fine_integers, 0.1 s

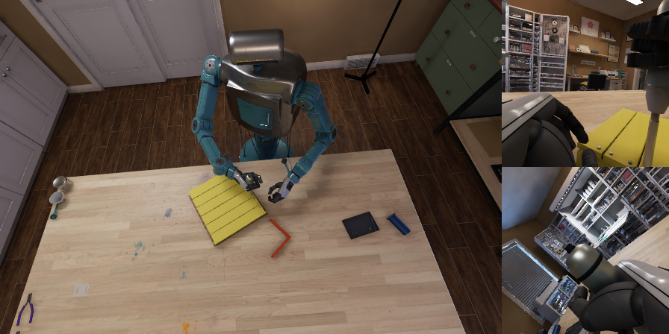R 476 204 210, -55 83 0, 83 55 -2, 0, tips 35 63 103, 20 37 69, 6 36 68. L 497 237 84, 46 -66 -60, -88 -37 -28, 3, tips 18 -34 107, 19 -60 108, 7 -44 74. Base. Camera 850 386 1157, -38 -25 -89, -44 90 -6
47560,20411,20957,-7856,-14205,-7497,0,3532,6345,10283,1990,3699,6885,575,3631,6802,49743,23663,8374,20539,-15804,12471,334,1761,-3361,10654,1850,-6005,10809,661,-4386,7388,0,0,0

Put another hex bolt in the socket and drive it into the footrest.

47606,20328,20476,-7843,-14095,-7496,0,3471,6474,10196,2123,4503,5691,479,4631,5702,49766,23671,8366,20538,-15803,12469,293,1765,-3368,10654,1846,-5982,10804,660,-4315,7348,-2,6,0
